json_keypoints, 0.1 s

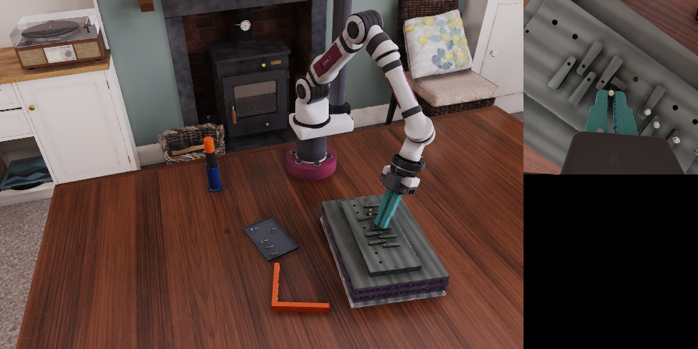R 429 33 868, 16 -36 -92, -92 -39 -1, 6. Camera 1127 -416 1604, -79 17 -59, 25 97 -5
{"arm": {"points": [409.3, 75.8, 977.9, 440.5, 37.8, 867.7, 416.5, 27.6, 867.5]}}

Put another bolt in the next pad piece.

{"arm": {"points": [409.4, 75.8, 977.9, 447.4, 40.7, 867.7, 409.7, 24.7, 867.4]}}
